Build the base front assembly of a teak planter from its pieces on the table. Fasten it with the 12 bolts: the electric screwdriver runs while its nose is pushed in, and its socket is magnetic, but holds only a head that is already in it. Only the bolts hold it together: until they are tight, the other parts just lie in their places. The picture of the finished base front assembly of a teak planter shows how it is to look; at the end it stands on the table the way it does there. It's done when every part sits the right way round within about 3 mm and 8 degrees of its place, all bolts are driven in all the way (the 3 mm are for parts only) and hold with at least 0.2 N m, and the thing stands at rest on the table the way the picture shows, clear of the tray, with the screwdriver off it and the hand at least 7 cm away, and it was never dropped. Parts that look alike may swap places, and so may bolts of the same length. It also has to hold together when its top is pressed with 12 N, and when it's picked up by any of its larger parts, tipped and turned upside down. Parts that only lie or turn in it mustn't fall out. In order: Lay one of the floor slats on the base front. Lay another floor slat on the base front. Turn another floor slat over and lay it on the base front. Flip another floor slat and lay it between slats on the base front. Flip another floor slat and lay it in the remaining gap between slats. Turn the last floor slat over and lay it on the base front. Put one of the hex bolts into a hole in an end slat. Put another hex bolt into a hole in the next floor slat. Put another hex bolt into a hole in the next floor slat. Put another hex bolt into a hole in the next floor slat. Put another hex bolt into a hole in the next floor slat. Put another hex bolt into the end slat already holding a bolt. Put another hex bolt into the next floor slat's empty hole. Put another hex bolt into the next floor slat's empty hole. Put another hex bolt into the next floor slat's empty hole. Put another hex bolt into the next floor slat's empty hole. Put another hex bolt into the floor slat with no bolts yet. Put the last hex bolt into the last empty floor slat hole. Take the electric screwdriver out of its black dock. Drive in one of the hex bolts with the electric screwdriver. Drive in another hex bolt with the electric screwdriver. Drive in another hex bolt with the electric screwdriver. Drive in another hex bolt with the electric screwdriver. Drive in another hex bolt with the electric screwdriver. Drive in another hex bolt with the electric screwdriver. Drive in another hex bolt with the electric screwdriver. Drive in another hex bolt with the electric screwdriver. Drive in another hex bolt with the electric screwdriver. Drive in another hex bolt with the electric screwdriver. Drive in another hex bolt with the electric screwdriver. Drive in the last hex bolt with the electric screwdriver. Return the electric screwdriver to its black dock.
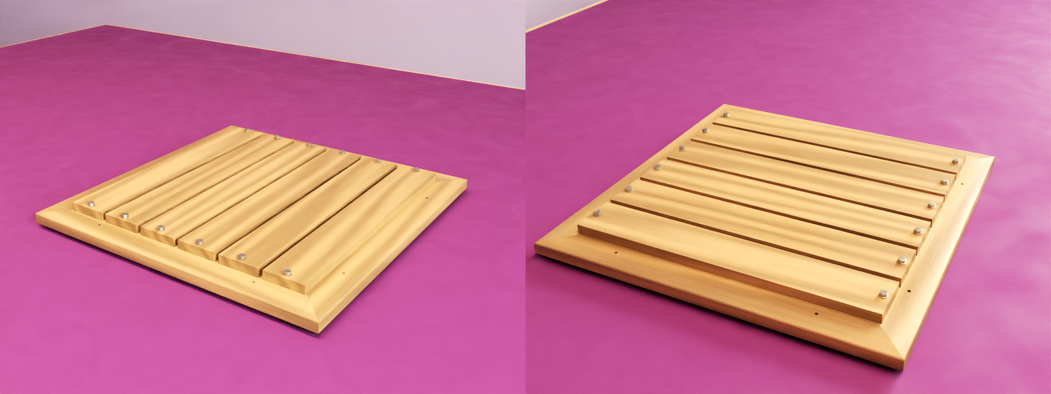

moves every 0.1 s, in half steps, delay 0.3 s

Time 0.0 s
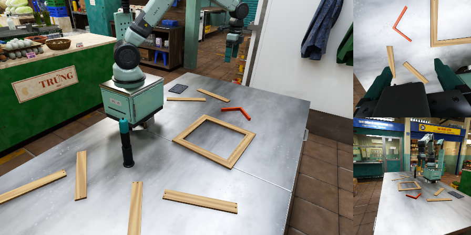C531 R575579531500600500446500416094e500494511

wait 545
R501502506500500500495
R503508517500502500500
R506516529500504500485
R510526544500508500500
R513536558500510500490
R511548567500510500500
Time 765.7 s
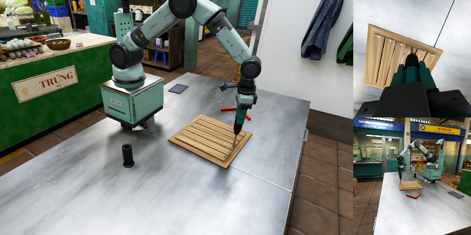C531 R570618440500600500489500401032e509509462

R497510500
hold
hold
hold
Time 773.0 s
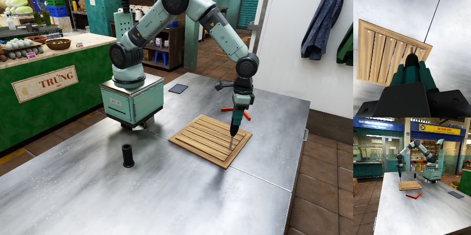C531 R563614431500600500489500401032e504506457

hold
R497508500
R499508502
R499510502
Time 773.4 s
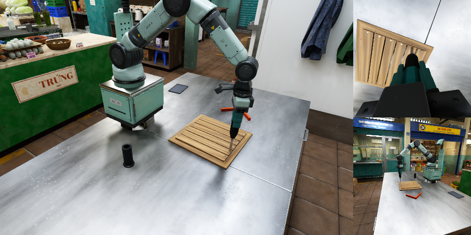C531 R563616431500600500489501401032e505507457

hold
hold
hold
R500510500
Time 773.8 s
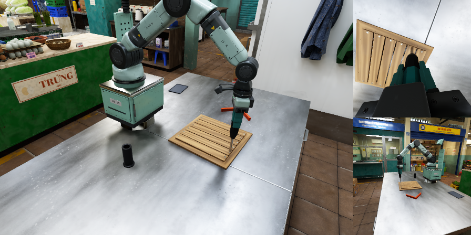C531 R563616431500600500489500401032e505508457

hold
R499510502
hold
hold
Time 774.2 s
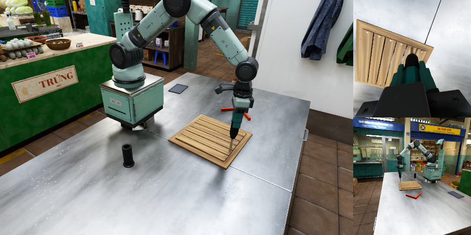C531 R564617431500600500489500401032e505508457

hold
hold
R499510502
hold
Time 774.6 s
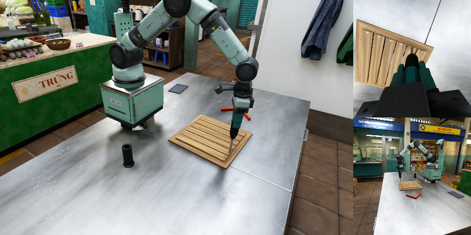C531 R564617431500600500489500401032e505508457

hold
R498512499
hold
R497510500
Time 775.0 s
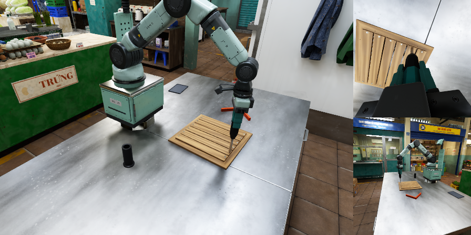C531 R564617431500600500489500401032e505508457

R499510502
hold
hold
hold
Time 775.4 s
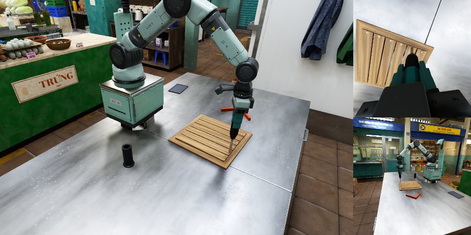C531 R563617431500600500489500401032e505508457

hold
R499512502
hold
R497510500
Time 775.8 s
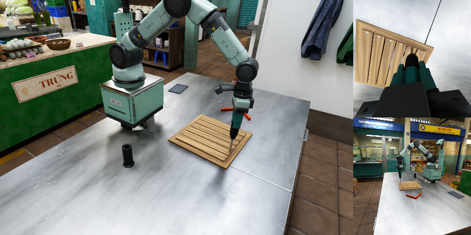C531 R564617431500600500489500401032e505508457

hold
hold
R499510502
hold
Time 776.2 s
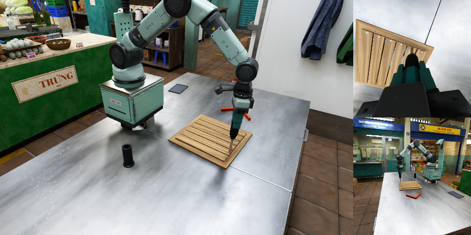C531 R564617431500600500489500401032e505508457

hold
hold
R500512500
hold
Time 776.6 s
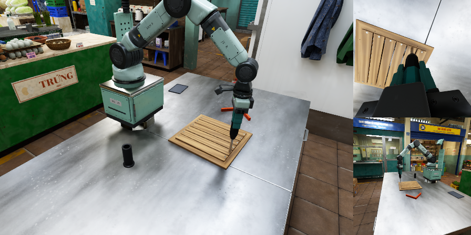C531 R564617431500600500489500401032e505508457

R497510500
hold
hold
R499510502
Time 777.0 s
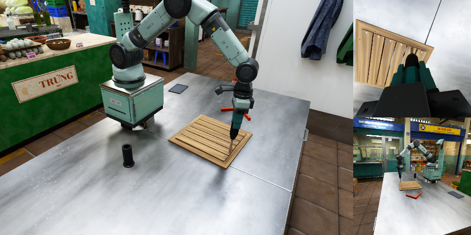C531 R564617431500600500489500401032e505508457

hold
R499512502
hold
hold
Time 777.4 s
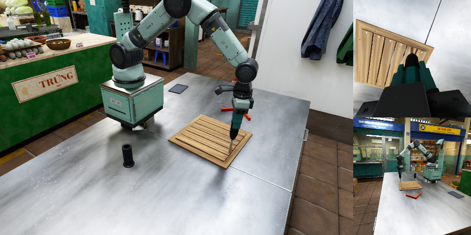C531 R563618431500600500489500401032e505508457

R497510500
hold
hold
R499510502
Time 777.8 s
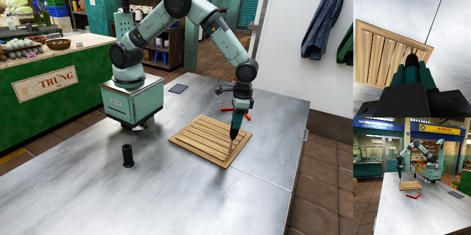C531 R564618431500600500489500401032e505508457

hold
R499512502
hold
hold
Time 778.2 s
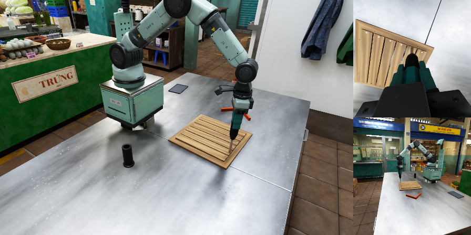C531 R563618431500600500489500401032e505508457

R497510500
hold
hold
R500510500
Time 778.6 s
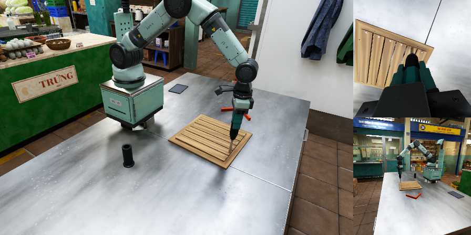C531 R564618431500600500489500401032e506508457

hold
R499512502
hold
hold
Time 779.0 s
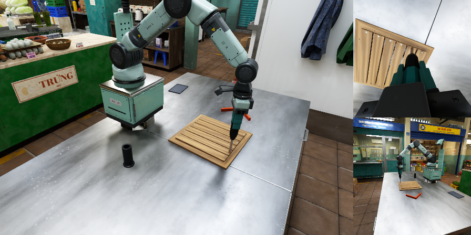C531 R563618431500600500490500401032e505508457

hold
hold
hold
hold
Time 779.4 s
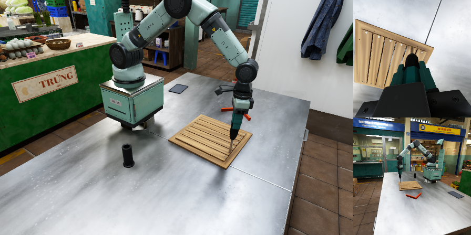C531 R564618431500600500489500401032e506508457

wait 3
R493508503498500496500
R483498507494500488500
R474492513489500480500
R464496519486502475500
R463500521484500471500
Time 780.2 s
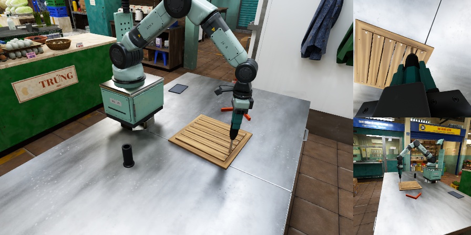C531 R563618431501600500489500401032e505508457

R463504521484500471500
R471502516488500479500
R484494508494500491500
R498484503
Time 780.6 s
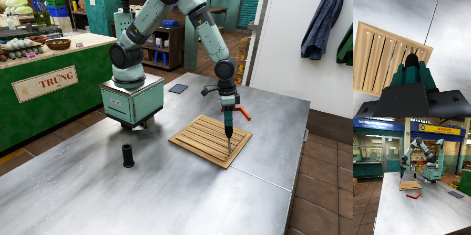C531 R556618435521597489488492401032e497497463

R506466502503500502500
R508454496504500505500
R507456483507500510500
R509468470510500517500
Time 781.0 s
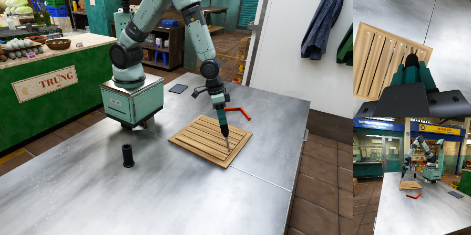C531 R552617437530594483487487402032e495494467

R513474458512502521500
R512482455514500522500
R511490456512500521500
R509496463511500520500
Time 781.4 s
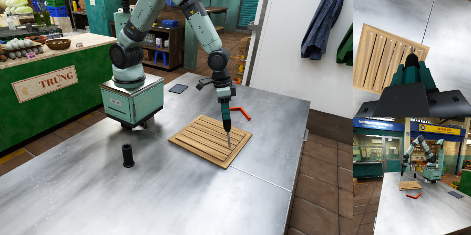C531 R554610434523596487487490401032e491493464

R509498474507500515500
R506498482504500508500
R503498492502500504500
hold
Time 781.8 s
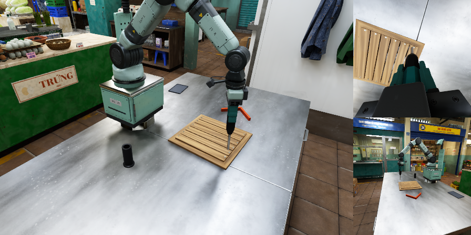C531 R557606424505600498488498401032e496500456

hold
hold
hold
hold
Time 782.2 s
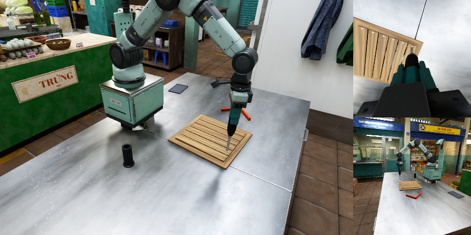C531 R557606422500600500488500401032e498503454

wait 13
R500500500
R496512499
R493524500
R496530499
R500530500
R500526500
R500520500
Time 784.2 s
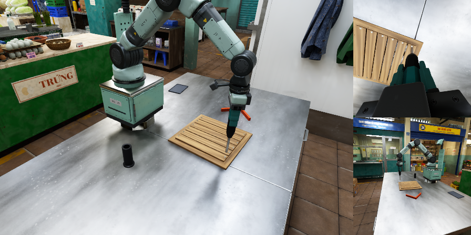C531 R557610422500600500488500401032e498503454

R500516500
R500514500
hold
hold
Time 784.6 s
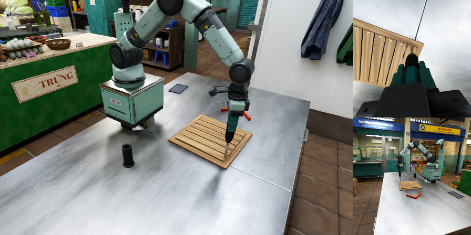C531 R557615422501600500488500401032e500506452

R499508502
hold
R499508502
R500510500
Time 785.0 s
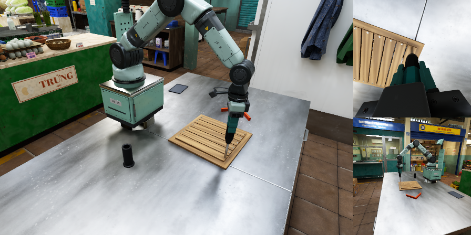C531 R557616422500600500488500401032e501507452

hold
hold
hold
hold
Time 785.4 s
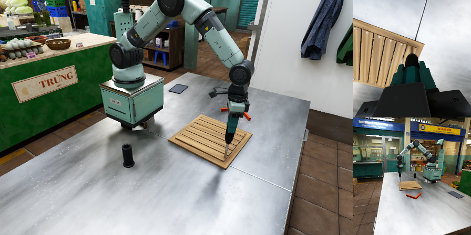C531 R557616422500600500488500401032e501507452

R499510502
hold
hold
hold
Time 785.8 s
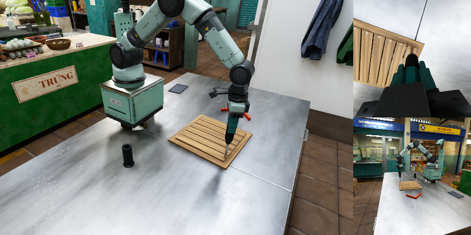C531 R557617422500600500488500401032e501507452

hold
hold
R499510502
hold
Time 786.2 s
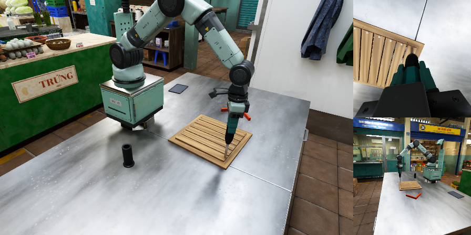C531 R557617422500600500488500401032e501507452

hold
hold
hold
R499510502
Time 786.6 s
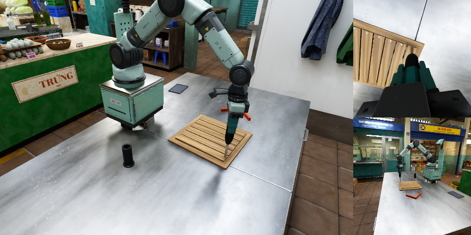C531 R557617422500600500488500401032e501507452

hold
hold
R500510500
hold
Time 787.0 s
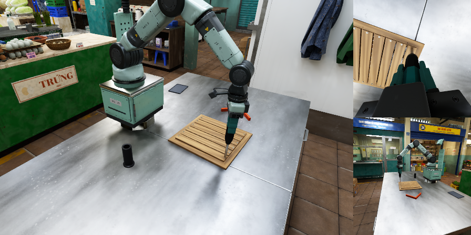C531 R557617422500600500488500401032e501507452

hold
R499510502
hold
hold
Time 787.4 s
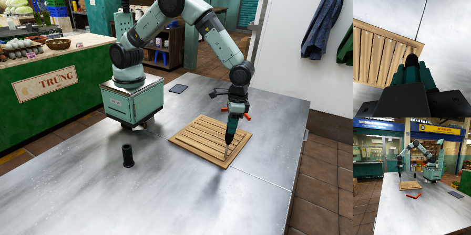C531 R557617422500600500488500401032e501507452

hold
hold
R499510502
hold
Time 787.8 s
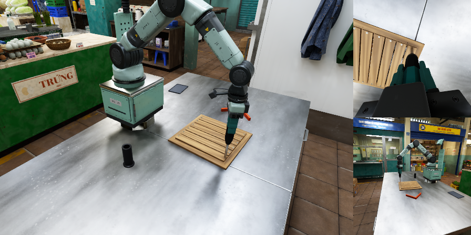C531 R557617422500600500488500401032e501507452

hold
hold
hold
R500510500
